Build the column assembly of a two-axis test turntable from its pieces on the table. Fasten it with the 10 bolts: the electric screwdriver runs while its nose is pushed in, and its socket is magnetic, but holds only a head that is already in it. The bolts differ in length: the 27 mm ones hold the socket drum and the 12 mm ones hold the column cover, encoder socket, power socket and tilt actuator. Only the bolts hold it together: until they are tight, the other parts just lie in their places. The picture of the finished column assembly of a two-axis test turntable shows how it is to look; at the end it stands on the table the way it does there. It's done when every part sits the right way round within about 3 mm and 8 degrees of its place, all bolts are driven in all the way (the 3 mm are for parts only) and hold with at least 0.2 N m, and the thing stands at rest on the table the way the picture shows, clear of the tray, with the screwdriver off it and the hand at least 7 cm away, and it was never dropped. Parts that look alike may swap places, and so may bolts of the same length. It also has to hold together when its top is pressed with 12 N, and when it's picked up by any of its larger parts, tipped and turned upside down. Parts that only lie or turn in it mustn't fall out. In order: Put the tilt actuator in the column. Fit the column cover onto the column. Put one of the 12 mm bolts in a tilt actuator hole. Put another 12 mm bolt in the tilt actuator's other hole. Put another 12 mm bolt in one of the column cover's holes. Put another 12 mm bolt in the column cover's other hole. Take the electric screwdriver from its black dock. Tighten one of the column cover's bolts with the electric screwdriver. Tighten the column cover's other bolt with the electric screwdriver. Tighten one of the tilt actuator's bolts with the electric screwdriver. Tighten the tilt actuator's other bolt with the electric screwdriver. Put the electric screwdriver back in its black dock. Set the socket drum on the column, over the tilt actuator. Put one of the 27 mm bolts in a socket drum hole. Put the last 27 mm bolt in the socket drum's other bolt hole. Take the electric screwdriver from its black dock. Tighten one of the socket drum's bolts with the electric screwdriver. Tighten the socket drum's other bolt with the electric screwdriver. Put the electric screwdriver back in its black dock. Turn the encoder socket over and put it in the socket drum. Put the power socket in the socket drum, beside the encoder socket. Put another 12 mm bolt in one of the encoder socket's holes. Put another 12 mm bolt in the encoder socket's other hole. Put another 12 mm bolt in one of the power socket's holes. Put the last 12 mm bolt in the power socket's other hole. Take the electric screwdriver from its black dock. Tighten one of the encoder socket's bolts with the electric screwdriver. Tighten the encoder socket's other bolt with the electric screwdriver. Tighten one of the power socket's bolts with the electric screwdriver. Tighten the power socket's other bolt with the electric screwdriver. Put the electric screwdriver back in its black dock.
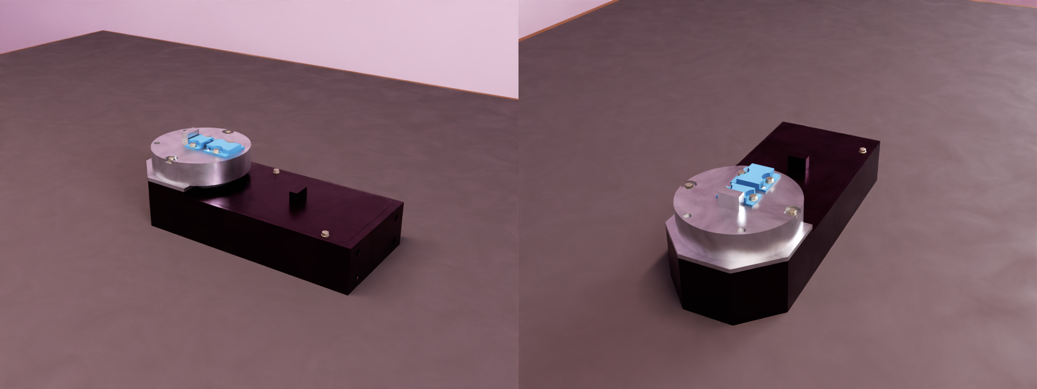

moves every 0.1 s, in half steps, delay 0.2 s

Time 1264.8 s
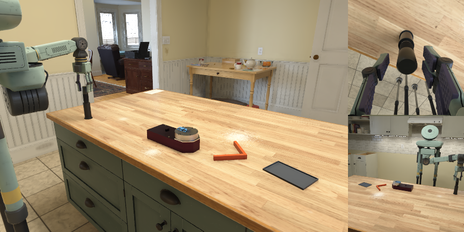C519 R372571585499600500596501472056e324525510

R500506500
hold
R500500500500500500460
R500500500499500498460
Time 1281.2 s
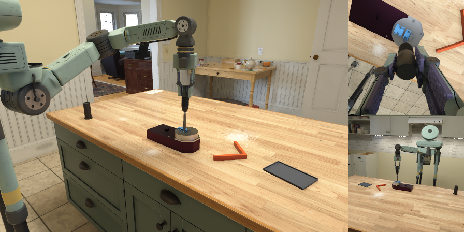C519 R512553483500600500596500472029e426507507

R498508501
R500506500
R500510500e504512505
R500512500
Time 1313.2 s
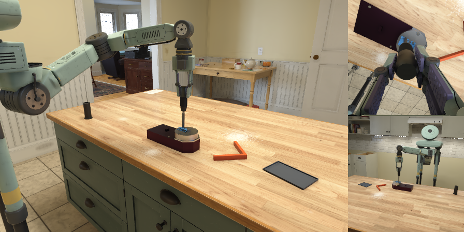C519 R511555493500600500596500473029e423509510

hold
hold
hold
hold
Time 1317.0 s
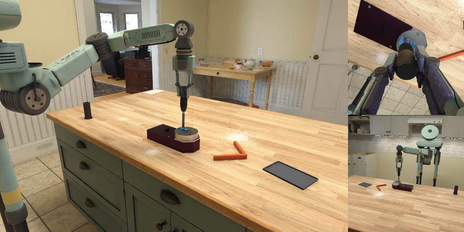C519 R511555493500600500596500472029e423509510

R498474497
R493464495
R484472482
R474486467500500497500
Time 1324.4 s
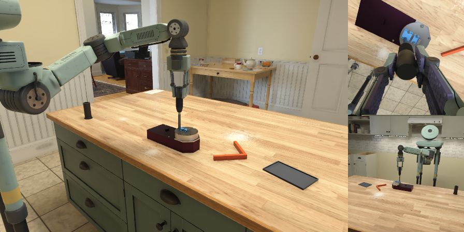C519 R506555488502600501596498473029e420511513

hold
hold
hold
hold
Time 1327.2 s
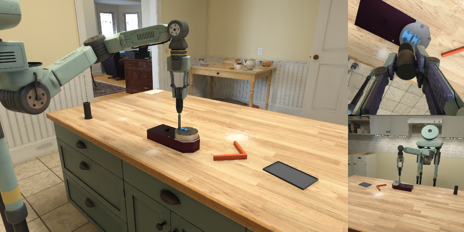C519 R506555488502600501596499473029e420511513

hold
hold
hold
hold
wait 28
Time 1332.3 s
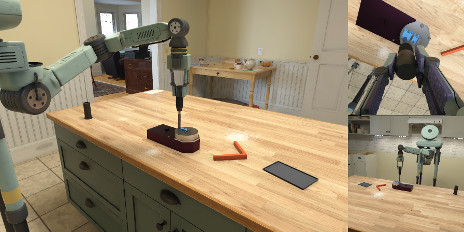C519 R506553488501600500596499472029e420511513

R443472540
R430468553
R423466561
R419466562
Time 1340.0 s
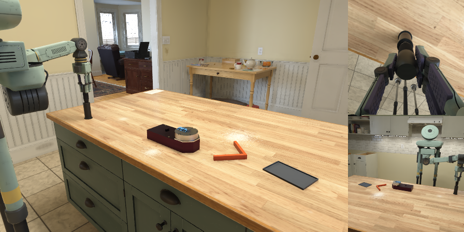C519 R372571585501600500596499473029e324528510

R500508500
R500506500
R500504500
hold
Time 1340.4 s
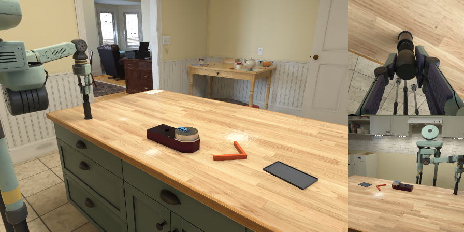C519 R372573585501600500596499473029e323529510

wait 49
R500502500500500500516
hold
hold
hold
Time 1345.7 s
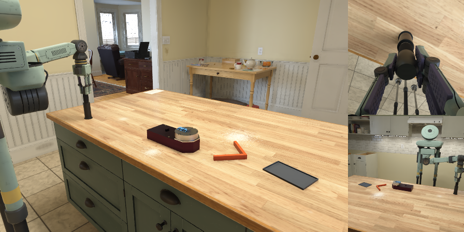C519 R372573585501600500596499472037e323529510

hold
R500488500
R501474502
R501456502
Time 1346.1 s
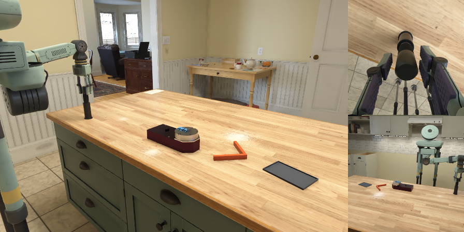C519 R372573585501600500596499472046e323529510

R502444499
R502440499
R500444500
R500456500
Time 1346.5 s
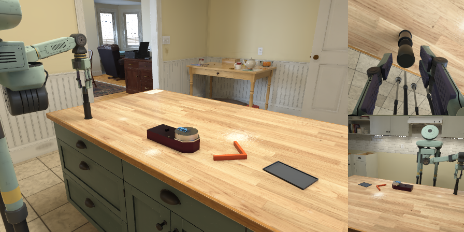C519 R372563585501600500596499472046e325525510

R497472500
R497484500
R500490500
hold
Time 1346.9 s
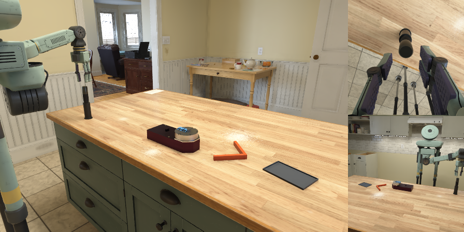C519 R372555585501600500596499473046e327520510

hold
R500500500
hold
hold
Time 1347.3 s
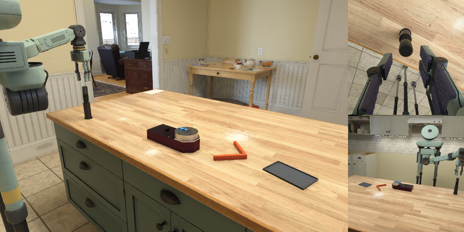C519 R372554585501600500596499473046e327519510

hold
hold
hold
hold
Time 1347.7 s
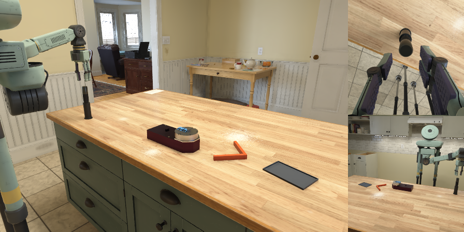C519 R372554585501600500596499473046e327519511

hold
hold
hold
hold
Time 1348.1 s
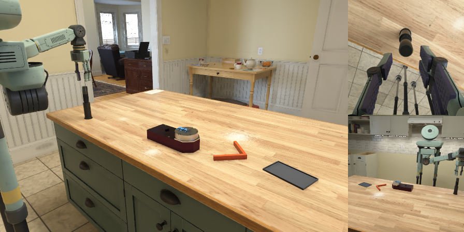C519 R372554585501600500596499473046e327519511

done
